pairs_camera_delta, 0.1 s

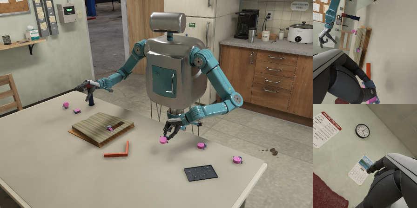R -464 -64 1667, -55 74 -40, -33 -63 -70, 72, tips 15 -12 123, 15 105 124, 6 44 74. L 59 181 1484, -47 88 8, 68 42 -60, 5, tips 16 -32 124, 16 -59 125, 6 -45 63. Base. Camera 899, -3 -90 -43

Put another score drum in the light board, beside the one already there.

R: position x=+0 y=+0 z=+0 thumb thumb_x=+0 thumb_y=+0 thumb_z=+0 index index_x=+0 index_y=+0 index_z=+1 middle middle_x=+0 middle_y=+0 middle_z=+0 | L: position x=-10 y=-16 z=-1 rotation rx=+8.7 ry=-1.2 rz=-2.8 grip=-5 thumb thumb_x=+1 thumb_y=-12 thumb_z=-3 index index_x=+2 index_y=+12 index_z=-4 middle middle_x=+0 middle_y=+0 middle_z=+0
